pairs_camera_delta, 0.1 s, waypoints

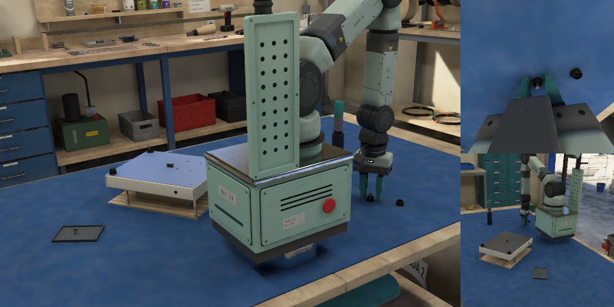R 391 114 1384, 5 94 34, 87 12 -47, 32. Camera 608, -5 -94 -34

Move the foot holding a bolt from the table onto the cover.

position x=+0 y=+0 z=+0 rotation rx=-0.5 ry=-0.1 rz=+0.3 grip=-14
